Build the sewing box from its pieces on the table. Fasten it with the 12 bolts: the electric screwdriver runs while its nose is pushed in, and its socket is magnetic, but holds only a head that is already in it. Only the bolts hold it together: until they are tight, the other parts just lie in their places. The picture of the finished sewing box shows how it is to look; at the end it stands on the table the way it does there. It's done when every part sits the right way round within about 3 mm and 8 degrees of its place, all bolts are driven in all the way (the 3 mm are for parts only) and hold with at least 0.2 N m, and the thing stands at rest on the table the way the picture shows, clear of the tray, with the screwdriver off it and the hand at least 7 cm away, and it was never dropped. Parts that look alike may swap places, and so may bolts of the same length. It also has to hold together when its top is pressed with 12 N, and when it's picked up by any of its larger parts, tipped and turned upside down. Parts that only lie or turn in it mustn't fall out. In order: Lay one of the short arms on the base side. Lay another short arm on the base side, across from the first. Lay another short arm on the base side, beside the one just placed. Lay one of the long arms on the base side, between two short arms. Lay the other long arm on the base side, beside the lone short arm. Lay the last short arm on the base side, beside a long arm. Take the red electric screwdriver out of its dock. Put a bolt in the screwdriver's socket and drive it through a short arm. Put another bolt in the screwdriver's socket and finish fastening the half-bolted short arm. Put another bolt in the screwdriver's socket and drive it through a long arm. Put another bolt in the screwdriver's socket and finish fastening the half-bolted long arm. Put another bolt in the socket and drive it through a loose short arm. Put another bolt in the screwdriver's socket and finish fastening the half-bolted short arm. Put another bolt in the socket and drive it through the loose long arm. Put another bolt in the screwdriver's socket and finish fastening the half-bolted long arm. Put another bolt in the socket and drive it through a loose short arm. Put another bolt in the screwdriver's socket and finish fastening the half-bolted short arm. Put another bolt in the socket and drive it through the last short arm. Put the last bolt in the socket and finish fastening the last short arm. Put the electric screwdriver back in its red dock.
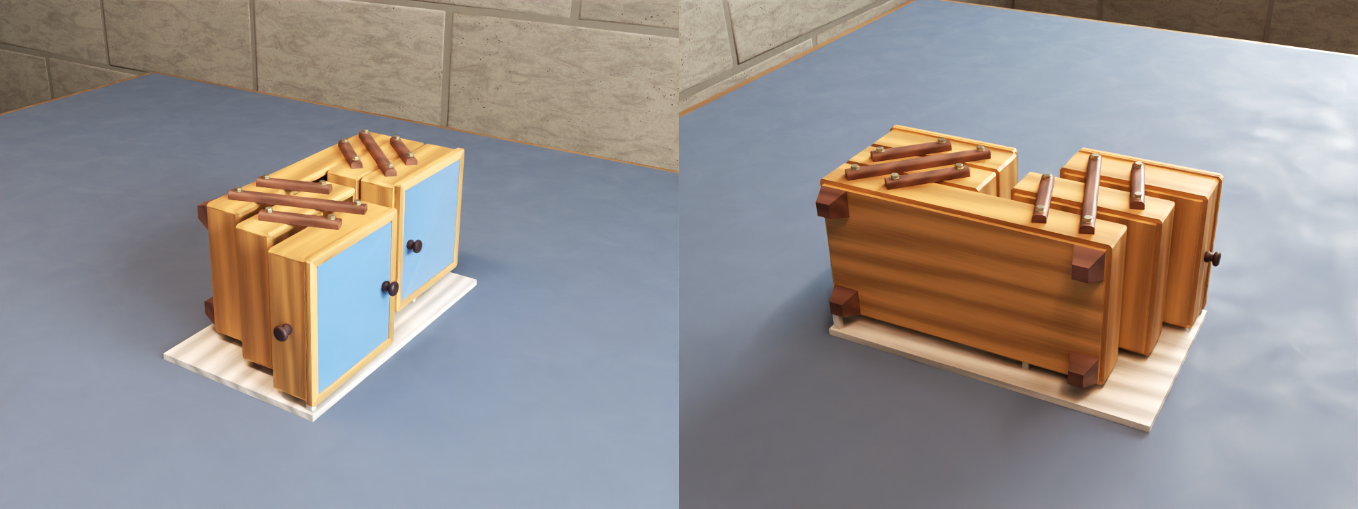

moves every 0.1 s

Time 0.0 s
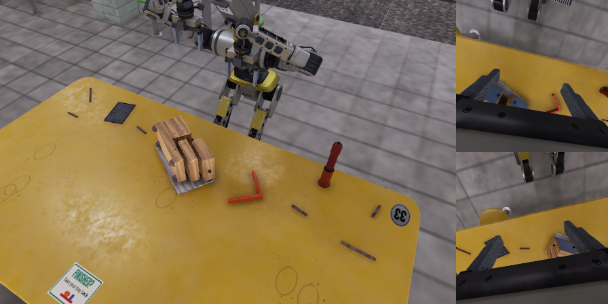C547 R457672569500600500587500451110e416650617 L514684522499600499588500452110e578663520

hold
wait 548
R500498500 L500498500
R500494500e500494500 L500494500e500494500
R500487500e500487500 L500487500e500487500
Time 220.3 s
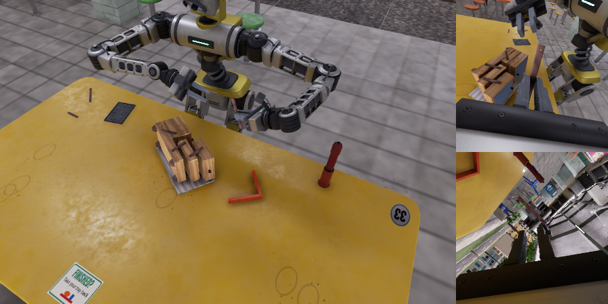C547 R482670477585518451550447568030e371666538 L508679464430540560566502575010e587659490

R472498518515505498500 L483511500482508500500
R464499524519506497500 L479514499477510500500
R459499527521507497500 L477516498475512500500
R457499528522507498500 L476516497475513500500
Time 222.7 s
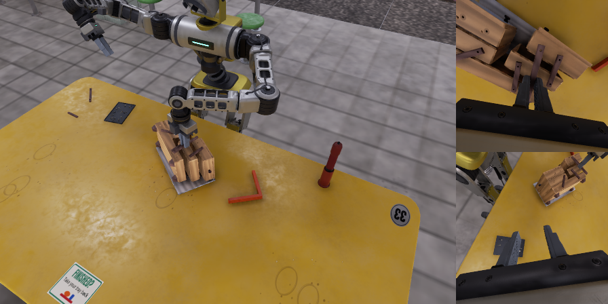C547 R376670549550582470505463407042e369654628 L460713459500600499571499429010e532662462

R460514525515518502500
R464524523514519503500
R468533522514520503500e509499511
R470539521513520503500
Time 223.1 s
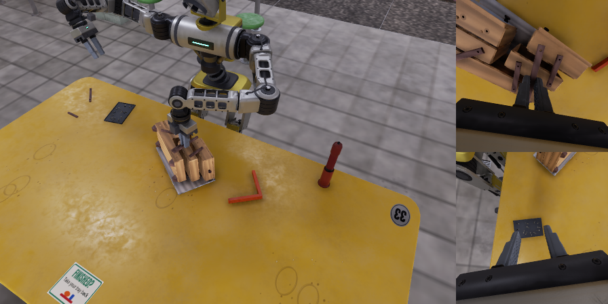C547 R361679559539589476479483404042e372653632 L460713459500600499571499429010e532662462

R470540520513520503500
R470539519512520504500 L500500500
R470539519511520505500
R470539520510521505500e504499505
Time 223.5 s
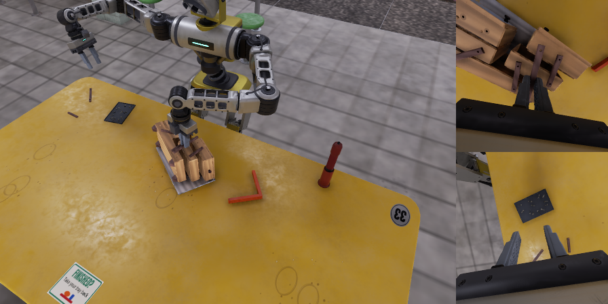C547 R348696567529594482452498412042e375651635 L460713458500600499571499429010e532662462

R470539520509522506500
R469539519508522506500
R468539519508522506500
R468538519508521506500
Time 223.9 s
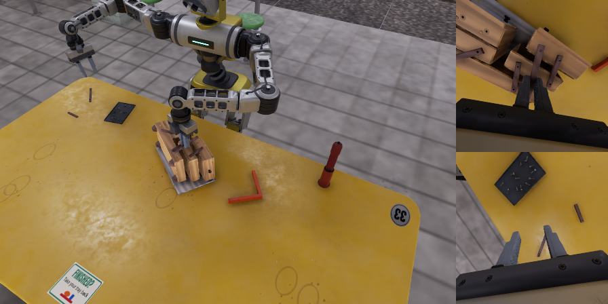C547 R335713576516598487426503432042e375650635 L460713459500600499571499429010e532661462

R469538521508522507500
R471538521507522507500
R472537520507521506500
R475534517506518505500
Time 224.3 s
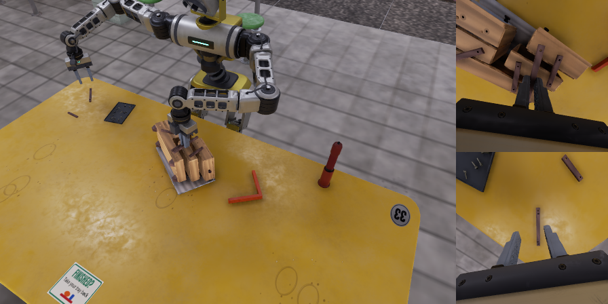C547 R322730585504600495409502459042e372650631 L460713459500600499571499429010e532661462

R480530513505514504500
R488522509503509503500
R494514504502504502500
R498507501
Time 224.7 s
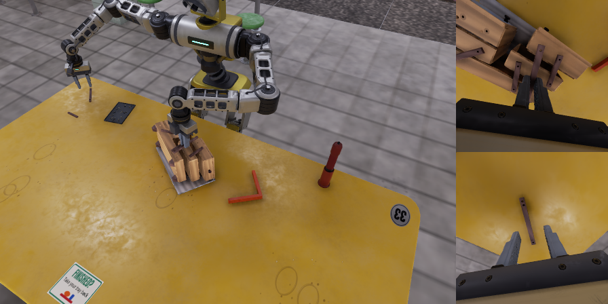C547 R316740589500600500404500473042e368652627 L460713458500600499571499429010e532661462

hold
hold
hold
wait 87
R500502501 L500501500
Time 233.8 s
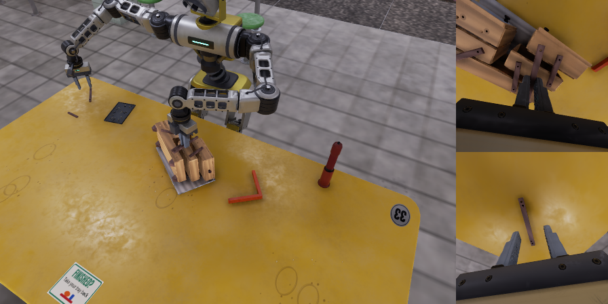C547 R316740589500600500404500473042e368652627 L460713458500600499571499429010e532661462

R500505502500501500478 L500503499
R501510505 L501506499
R502515509 L502508499501501500500
R502518511e500504500 L502509499
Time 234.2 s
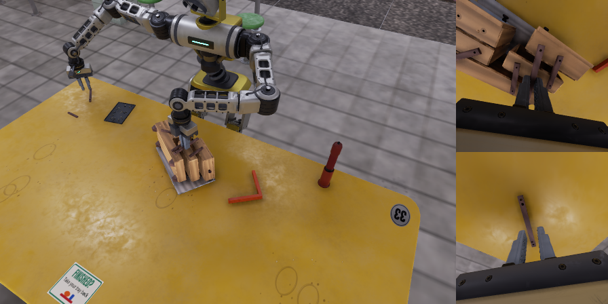C547 R316744591500600500403500474020e368652626 L460715458500600499570500429010e532662462

R502520511 L502508498
R502517508 L501507499
R501512505 L500505499
R500508502 L500504500
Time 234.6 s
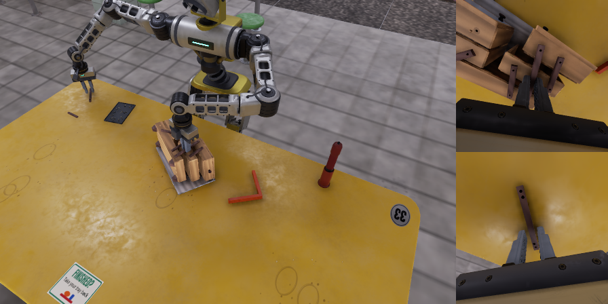C547 R317751594500600500403500474020e367653625 L460718458500600500570500429010e532664462

R500506500 L500503500
hold
R500501500
hold
R500500500500500500480
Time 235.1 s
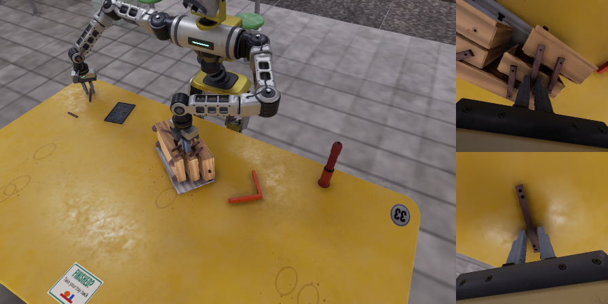C547 R317753595500600500403500474020e366654624 L460719458500600500570500429010e533665462

L499502501
R500501500
hold
hold
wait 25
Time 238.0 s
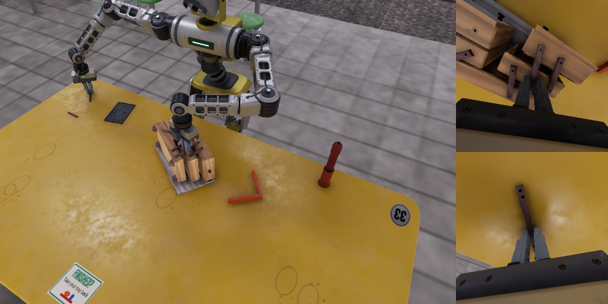C547 R317753595500600500403500474009e366654624 L460719458500600500570500429010e532665462

hold
hold
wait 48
L499502500501500501515
R499497499 L499502500501500501510
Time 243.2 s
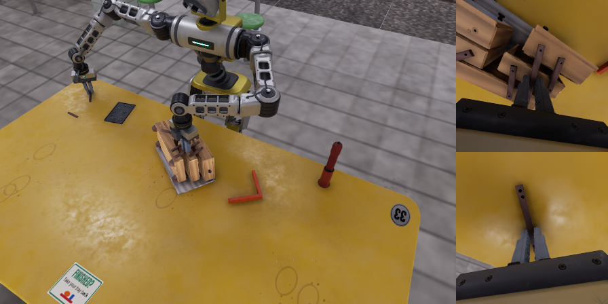C547 R317753595500600500403500474009e366654624 L460719458499600500570500429024e532665462

R499492499
R501485497499500499500 L499501501500500500500
R504480495498499497500
R511477487497496494500 L500498501
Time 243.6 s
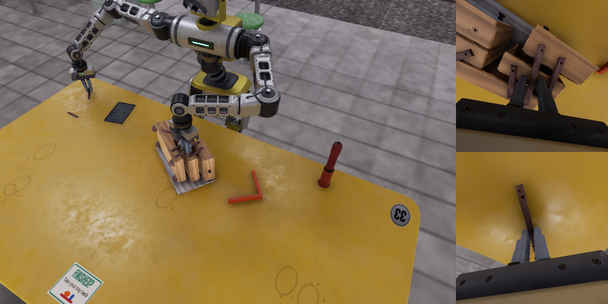C547 R318747593501600499404501473009e368652627 L460719458500600500570500429020e532665462

R519476478495493491500 L499493501
R527477469492491489500 L498486501501498502500
R532478465491489486500 L496481503502496503513
R534480463490488485500 L492481506505491506500
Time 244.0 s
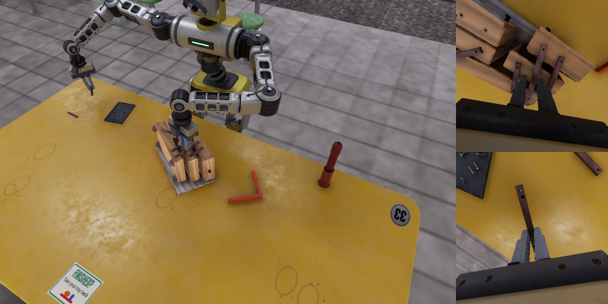C547 R328737582518598490409512461009e369652628 L459714459497600501572503431024e533663462

R533481462490489485500 L486482510508486510500
R534480463490489485500 L482485513511481513500
R534479464489489486500 L480487516513479515500
R534479463487490486500 L479489517514478516500
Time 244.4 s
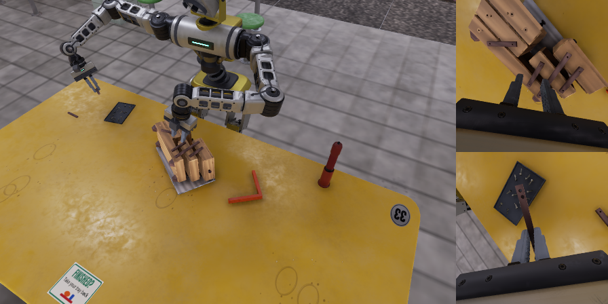C547 R343728566540590481421523443009e367653625 L452707464478597513585526453033e536665463

R533479462487491486500 L478489517515478515500
R533478463487491487500 L478488517517479514500
R533478464486491487500 L478487517518480514500
R532477465485492487500 L478486517520481513500
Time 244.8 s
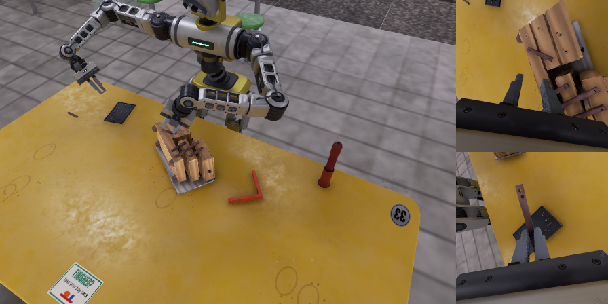C547 R357719550560575471434525429009e364655621 L443702471452584524585551490033e540670464

R532476464485492488500 L478486517521483512500
R531477464485493488500 L479486517522484512500
R531478465484493488500 L480486517523484512500
R530478466484494488500 L480486517525485511500
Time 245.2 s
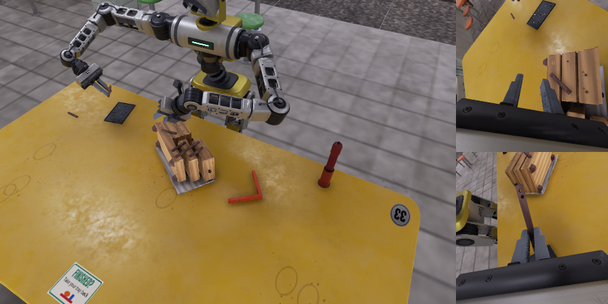C547 R371709534575555464447517417009e361657615 L434696479432565534573562529033e541677466

R530477466484495489500 L481486516526487510500
R530477464483496489500 L481485516526489510500
R531477464483496489500 L481484516527490510500
R530477464483497489500 L480484516528492509500
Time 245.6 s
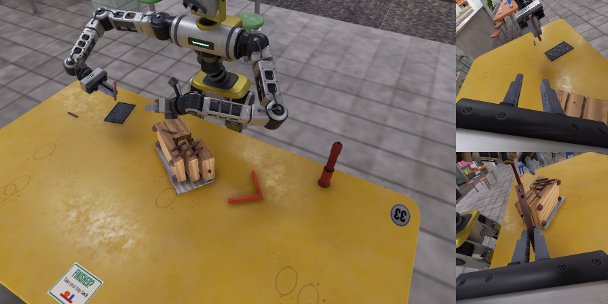C547 R384699519585533459455504411009e358659607 L426689486417539541556553564033e541686469

R529477465482498489500e493504475 L481484515528494509500
R529477466483498489500 L481484515527495509500
R530478467484498490500 L482486515526496508500
R528484473488499492500 L482489514521497506500
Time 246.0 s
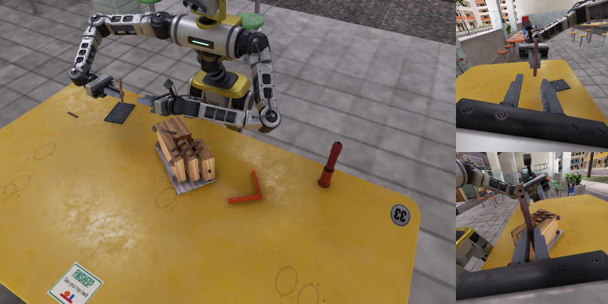C547 R396689504590508457458488410009e356662596 L417683493411511544545528585033e536695474

R523489479491500495500 L482492511514498504500e485512504
R516495488495500497500e499502488 L485496509507499503500
R510498494 L490498505503499501500
R505499498 L495499502
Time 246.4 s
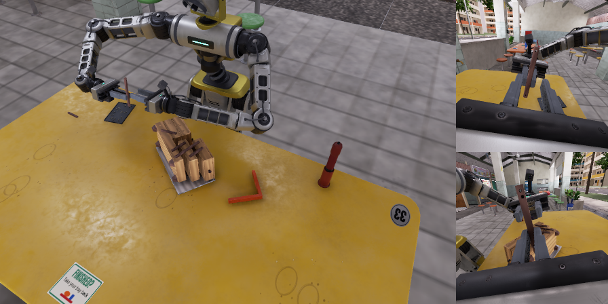C547 R404686498590499457458483411009e355664590 L411680496410501543542518589033e531698475

hold
hold
hold
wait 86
L499500501
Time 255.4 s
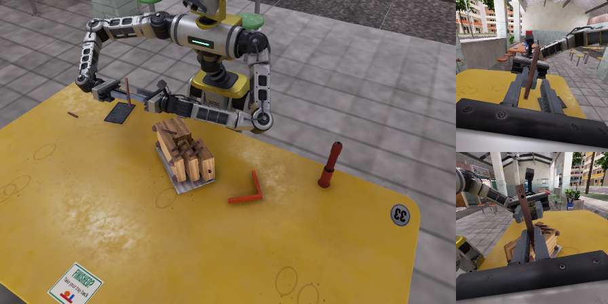C547 R404686498590500457458483411009e355664590 L411681497410501543542518589033e530698475

L497501501
L494501502500500500487
L491500503
L489499504
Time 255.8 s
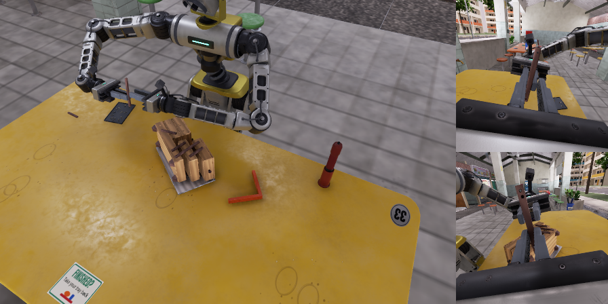C547 R404686498590500457458483411009e355664590 L408681497410501543542518589020e528698475

L489500504
L491500504500500499500
L494500503
L496500502
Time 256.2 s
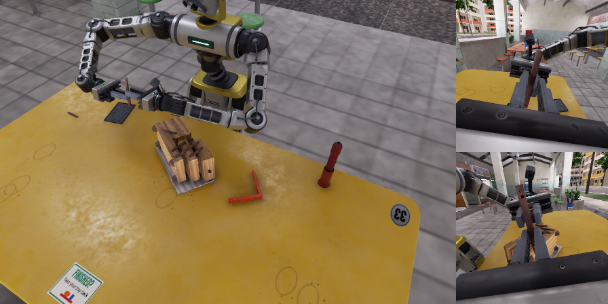C547 R404686498590500457458483411009e355664590 L405681499410502543543517589020e524697475

L497500501
hold
hold
L500500501500500500481
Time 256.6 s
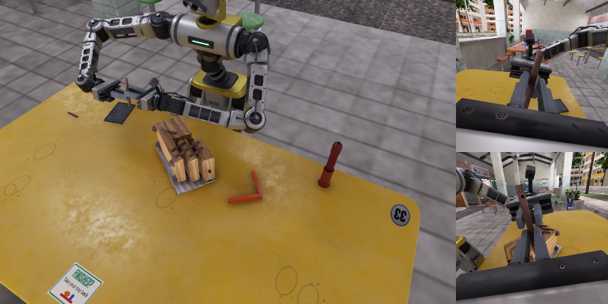C547 R404686498590500457458483411009e355664590 L404681499410502543542517589020e523697475

hold
L500500500
hold
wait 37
R500500500500500500514
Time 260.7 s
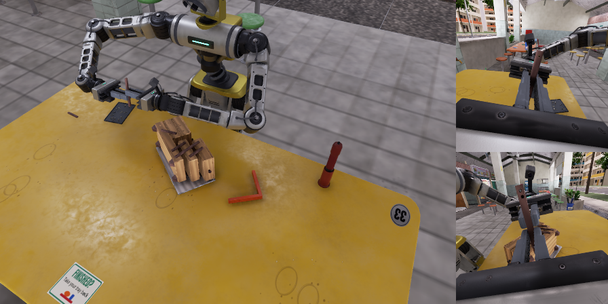C547 R404686498590500457458483411009e355664590 L404681500410502543543517589009e523697475

R500500500500500500513
hold
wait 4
R497500501 L501500499
R493500503 L503500498
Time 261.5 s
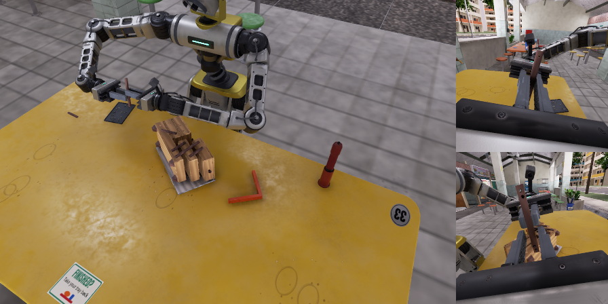C547 R404686498590500457458483411022e355664590 L404681499410502543542517589009e524697475

R486502506501500501500 L509501496
R478504510502500503520 L516502494500500498500
R469509515504500507500 L520506493498500493500
R463516519507500511500 L521509494496500487500
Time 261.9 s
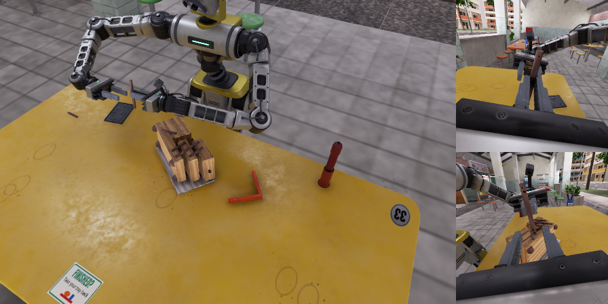C547 R395688502590506457458484411042e356663594 L410682497410506543543516589009e530695473

R459521521510501514500 L520514495495499480500
R457525522512501517500 L519518496493499474500
R455526523513501519500 L518519496492499471500
R455527524513501519500 L517520496492498471500
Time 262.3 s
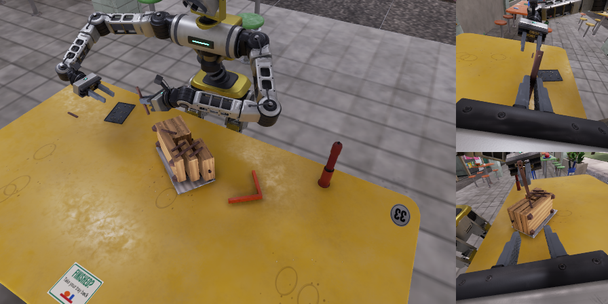C547 R377698512585534459460489409042e356660599 L418689495417540539546509588009e535676465

R456527524513501519500 L518520496492497471500
R456527523513501519500 L519520496491496471500
R455526523512502519500 L520519496490496471500
R455525523512502519500 L520518496490496471500
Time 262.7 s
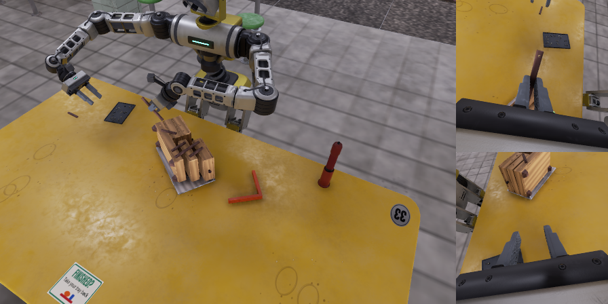C547 R357710522570562466460495408042e356659600 L426697493440576527543502590009e529661462

R455525523512503519500 L520518495490496471500
R456525523512503519500e499496499 L520517495490495472500
R455525524511503519500 L521516495490495473500
R454524523511503519500 L521515495489495473500
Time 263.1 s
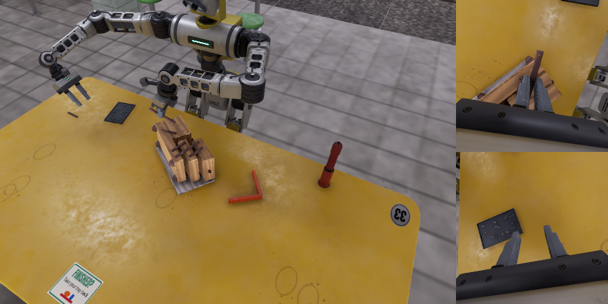C547 R338720532549584476457500410042e356658600 L435704491475596511536499593009e518650463

R454524523511503520500 L517516496490496478500
R453522522511503520500 L512517498493497484500
R453522523511503520500 L508516499496498491500
R454523523510503520500 L503512500499499496500
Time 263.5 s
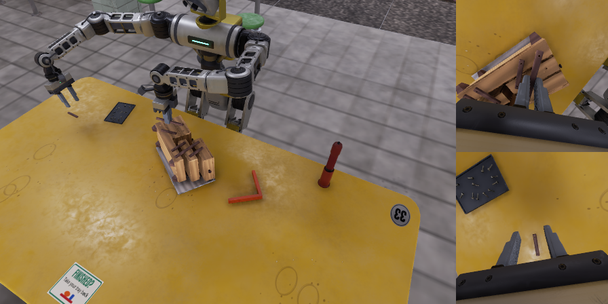C547 R318730543522597490452501412042e356659597 L441711489499600499532501595009e508647465

R461524520508503518500 L501508500500500499500
R469523515507502514500
R481518508505501509500
R492512503502501505500
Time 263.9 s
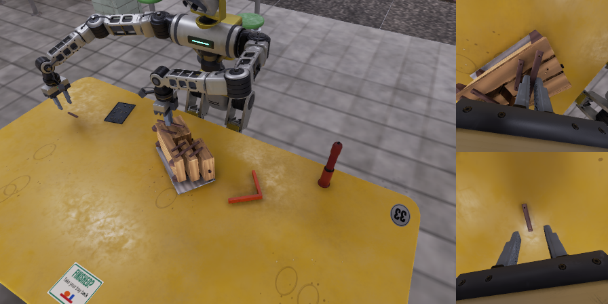C547 R304739549502600500449501414042e355661594 L441713489501600499532501595009e508648465

R498506501
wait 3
R500500500
hold
hold
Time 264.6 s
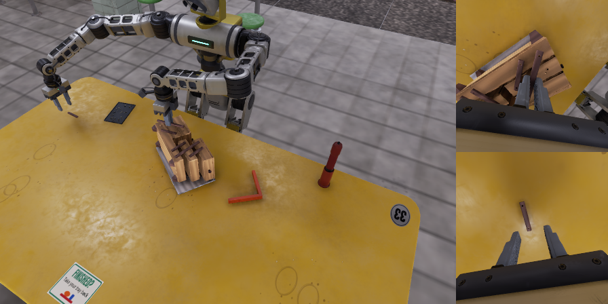C547 R304741550500600500449500414042e355661594 L441713489500600499532501595009e508648465

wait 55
R500501500
R501504500 L500502500
R503508501500500500478 L500504500
R506513501 L500507500
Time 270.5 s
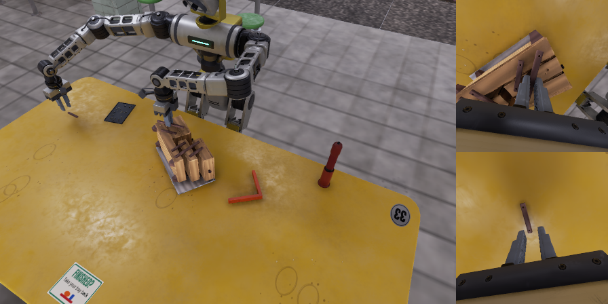C547 R305743550500600500449500414020e356662594 L441714489500600499532501595009e508649465

R507517501e500501498 L500508500
R507519500 L500508500
R506518500 L501507499
R504515501 L501506500
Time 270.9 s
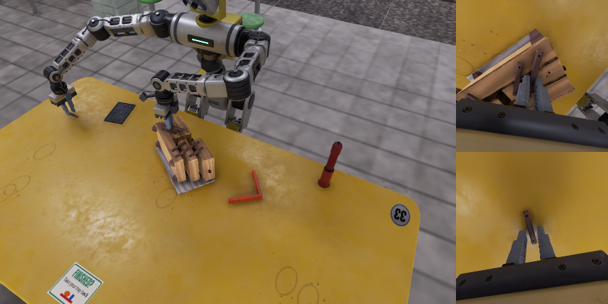C547 R307751550500600500449500414020e356663593 L441717489500600499532501595009e508650465

R502510500 L500503500
R501506500 L500503500
R500504500
L500501499
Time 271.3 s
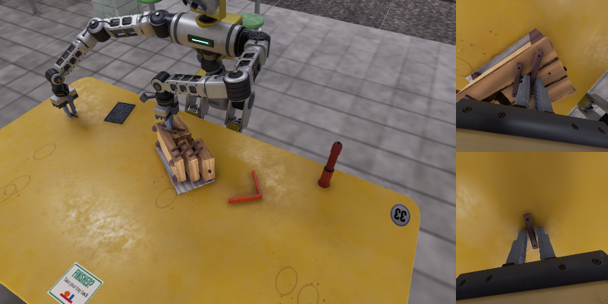C547 R308753550500600500449500414020e356664593 L441718489500600499532501595009e508651465

hold
hold
R500501500500501500480
L500501500
R500501500500500500500
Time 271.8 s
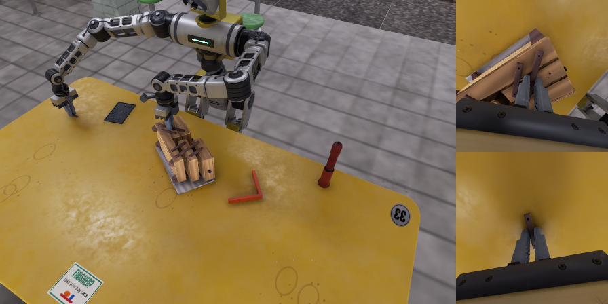C547 R308753550500600500448500415010e356664592 L441718489500600499532501595009e508651465

hold
hold
hold
hold
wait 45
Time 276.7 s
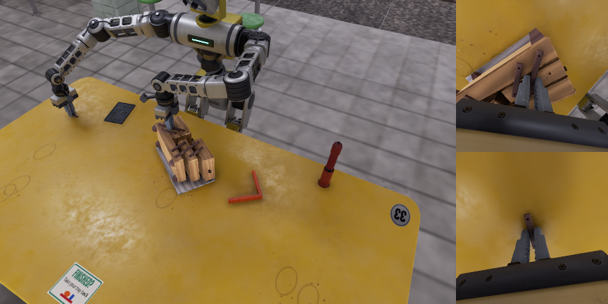C547 R308753550500600500448500414010e356664592 L441719489501600499532501595009e508651465

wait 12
R500498500
R500494500
R502485498499501499500
R506477496498503498500 L500500501
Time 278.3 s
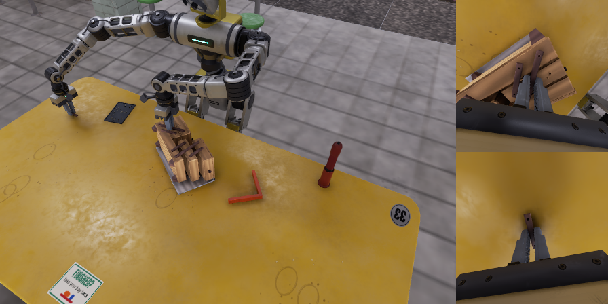C547 R308750550500600500448500415010e356663594 L441719489501600499532501595009e508651465

R513471491497508495500
R522468485495512491500 L500500501500500500514
R529467481493516487500 L500500500500500500508
R534468480492519485500
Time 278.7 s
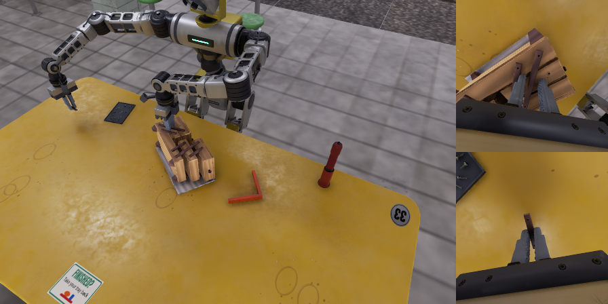C547 R317737544511599491435501424009e356659600 L441719490501600499532501595023e508651465

R536468478492521483500
R536467477493520483500 L500500500
R537467477494519482500 L500497500
R538467477495519481500 L500494500
